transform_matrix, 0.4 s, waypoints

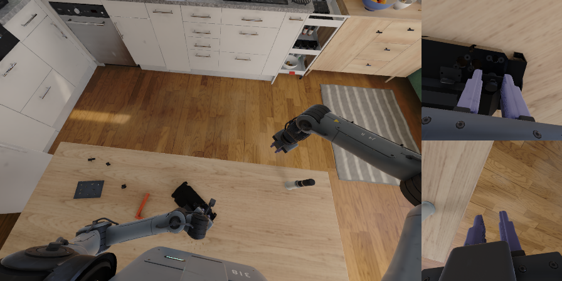R 509 -279 176, 0 0 -100, 77 64 0, 24. L 130 27 60, 8 -6 -99, -57 -82 0, 31. Base. Head 10 68. Camera 216 10 865, 37 7 -93, 18 -98 0
right matrix: -0.640 0.769 -0.004 0.509 0.769 0.640 -0.001 -0.279 0.001 -0.004 -1.000 0.176; gripper: 0.024
left matrix: 0.818 -0.570 0.085 0.130 -0.567 -0.822 -0.059 0.027 0.103 0.000 -0.995 0.060; gripper: 0.031
base: 0.000 0.000 0.000
head: 0.176 1.185

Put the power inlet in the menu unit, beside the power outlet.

right matrix: -0.640 0.769 -0.004 0.509 0.769 0.640 -0.002 -0.279 0.001 -0.004 -1.000 0.176
left matrix: 0.826 -0.564 -0.003 0.133 -0.564 -0.826 0.001 0.026 -0.004 0.001 -1.000 0.055; gripper: 0.001
head: 0.179 1.186
